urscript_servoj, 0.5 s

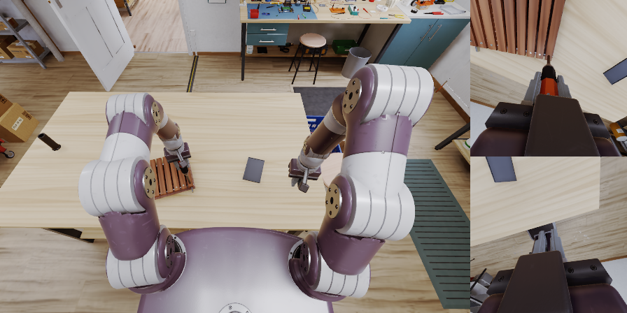R joints 7 24 16 126 1 14 -2, 351 -221 1054, -1 1 -100, -11 -99 -1, 12. L joints 8 35 42 77 0 26 12, 462 244 975, -1 0 -100, 34 -94 -1, 31. Torso joints 867. Base. Camera 13 1 1731, 55 1 -83, 2 -100 0
servoj([0.1139, 0.4257, 0.2806, 2.1982, 0.0209, 0.2398, -0.0265]) # right
rq_move(223) # right
servoj([0.1409, 0.6039, 0.7290, 1.3435, -0.0059, 0.4608, 0.2106]) # left
rq_move(172) # left
set_torso([0.867])
set_base([0.000, 0.000, 0.0000])

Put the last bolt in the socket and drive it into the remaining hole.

servoj([0.1133, 0.4258, 0.2801, 2.1977, 0.0209, 0.2410, -0.0259]) # right
servoj([0.1420, 0.6155, 0.7274, 1.3354, -0.0072, 0.4651, 0.2104]) # left
rq_move(255) # left
set_base([0.000, 0.000, 0.0003])
